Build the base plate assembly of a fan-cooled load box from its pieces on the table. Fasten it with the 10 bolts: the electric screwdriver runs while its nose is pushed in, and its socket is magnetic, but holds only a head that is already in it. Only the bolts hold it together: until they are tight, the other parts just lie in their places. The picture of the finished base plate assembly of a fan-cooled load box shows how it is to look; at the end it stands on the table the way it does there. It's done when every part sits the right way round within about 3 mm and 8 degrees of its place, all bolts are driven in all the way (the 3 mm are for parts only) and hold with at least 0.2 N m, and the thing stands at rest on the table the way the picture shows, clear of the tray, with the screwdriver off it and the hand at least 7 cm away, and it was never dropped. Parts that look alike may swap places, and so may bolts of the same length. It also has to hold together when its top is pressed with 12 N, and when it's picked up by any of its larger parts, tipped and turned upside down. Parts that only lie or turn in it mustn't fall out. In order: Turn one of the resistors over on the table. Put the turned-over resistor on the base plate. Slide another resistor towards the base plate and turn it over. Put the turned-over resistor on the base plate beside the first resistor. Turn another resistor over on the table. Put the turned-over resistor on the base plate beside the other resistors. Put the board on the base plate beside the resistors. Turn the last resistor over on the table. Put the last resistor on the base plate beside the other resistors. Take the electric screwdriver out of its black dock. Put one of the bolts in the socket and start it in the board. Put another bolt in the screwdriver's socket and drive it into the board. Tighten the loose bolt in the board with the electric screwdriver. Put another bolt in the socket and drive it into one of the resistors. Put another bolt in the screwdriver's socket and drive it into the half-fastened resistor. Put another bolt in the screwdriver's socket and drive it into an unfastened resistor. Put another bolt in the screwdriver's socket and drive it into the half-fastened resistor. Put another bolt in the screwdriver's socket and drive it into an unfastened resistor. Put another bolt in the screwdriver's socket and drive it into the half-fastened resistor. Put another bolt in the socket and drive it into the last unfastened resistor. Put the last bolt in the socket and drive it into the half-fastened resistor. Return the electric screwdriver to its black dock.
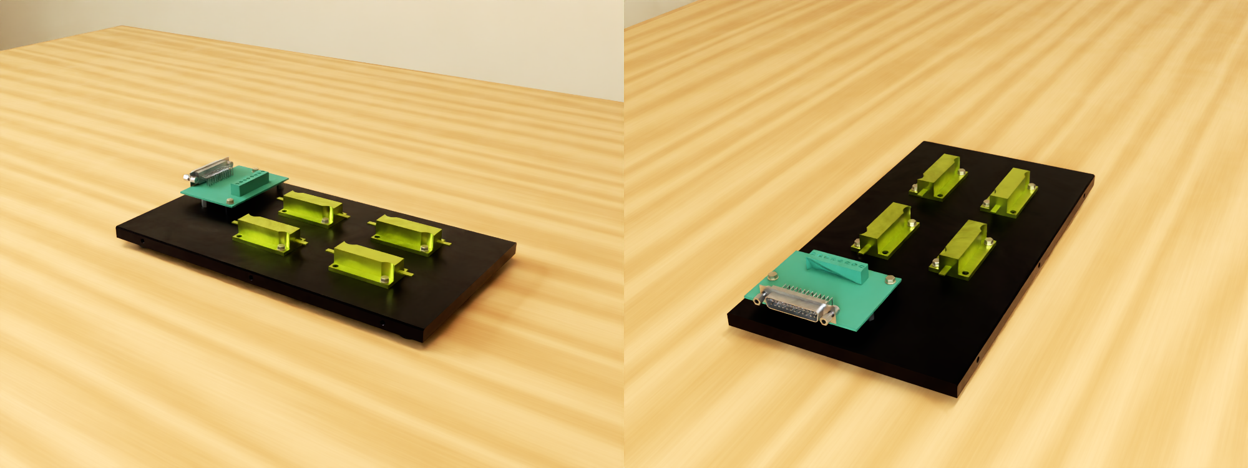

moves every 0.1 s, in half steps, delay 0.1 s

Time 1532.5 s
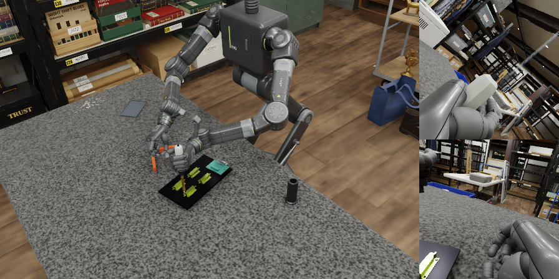C538 R438765565511582444429466438001t517535607i518559607m506543574r490540567l479539560e451728687 L447735526407495463462514591000t534435602i520459564m505461565r491465560l478467558e556729580

hold
hold
Lr499492495
hold
Lr498492495
Lm500491495
hold
hold
Lr499492494
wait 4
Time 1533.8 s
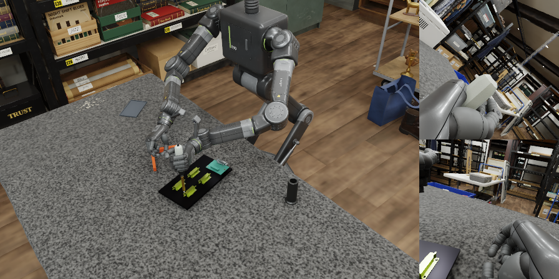C538 R437765565511582444429466438001t517535607i518559607m506543574r490540567l479539560e451728687 L447735526407495463462514591000t534435602i520459564m506461565r490465560l478467558e556729579

hold
hold
hold
hold
hold
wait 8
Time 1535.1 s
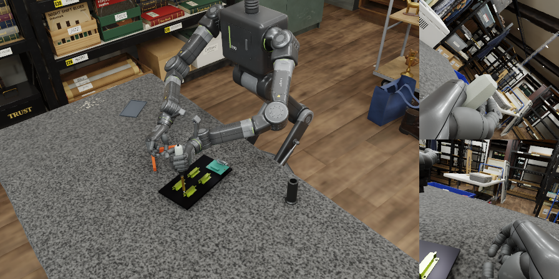C538 R438765565511582444429466438001t517535607i518559607m506543574r490540567l479539560e451728687 L447735526407495463462514591000t534435602i520459564m506461565r490465560l478467558e556729579

hold
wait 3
Li500493494
hold
hold
hold
